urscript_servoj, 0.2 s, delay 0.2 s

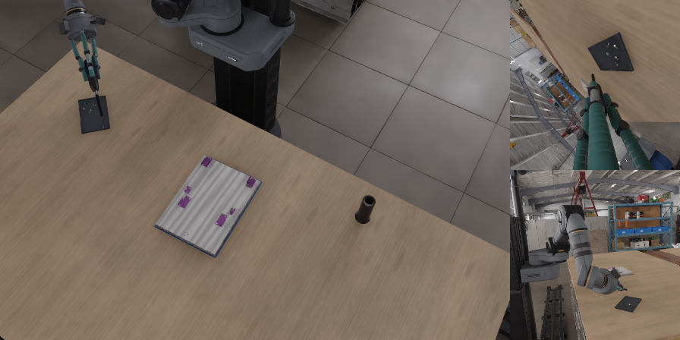R joints 48 28 54 104 22 91 -108, 432 -282 120, 59 66 -46, -18 -46 -87, 30. Torso joints 701. Base. Camera 1206 813 1475, -46 -27 -84, -52 85 2
servoj([0.8335, 0.4861, 0.9401, 1.8114, 0.3856, 1.5854, -1.8805])
rq_move(195)
set_torso([0.701])
set_base([0.000, 0.000, 0.0000])

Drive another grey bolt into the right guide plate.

servoj([0.6772, 0.4584, 0.5542, 1.8911, 0.2344, 1.4901, -1.3587])
rq_move(235)
